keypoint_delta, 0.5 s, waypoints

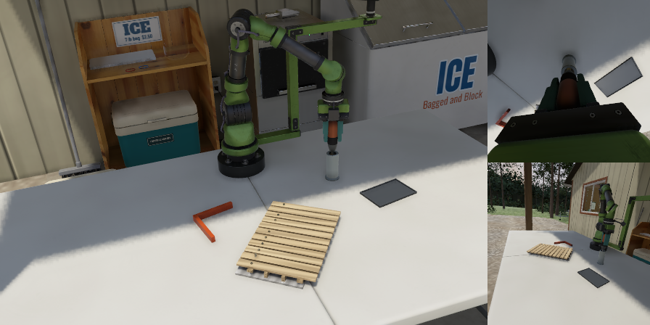R 233 709 1398, 0 100 0, 99 0 -10, 33. Camera 1622, -4 49 87, 100 8 0

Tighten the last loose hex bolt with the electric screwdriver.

R495427491533500497467500504
